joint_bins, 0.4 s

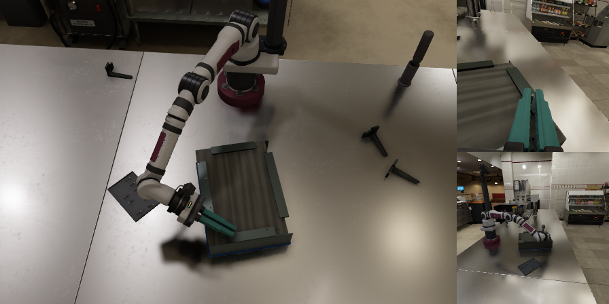R joints 22 81 41 41 100 24, 586 7 107, 30 89 -33, 95 -30 6, 6. Camera 981 36 1108, -54 -5 -84, -8 100 0

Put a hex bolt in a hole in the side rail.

128 129 128 128 127 127 0
